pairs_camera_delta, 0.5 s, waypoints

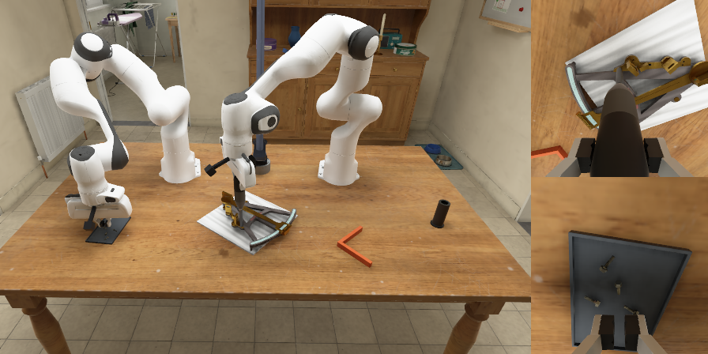R -563 162 1202, -1 85 53, -100 1 -4, 8. L -85 16 1117, 0 85 52, -42 -48 77, 37. Camera 822, 1 -85 -53

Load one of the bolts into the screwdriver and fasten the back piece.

R: position x=+1 y=+14 z=+9 rotation rx=+0.0 ry=+0.4 rz=+0.3 grip=+1 | L: position x=+0 y=+4 z=+3 rotation rx=-0.3 ry=+0.1 rz=+0.0 grip=-10
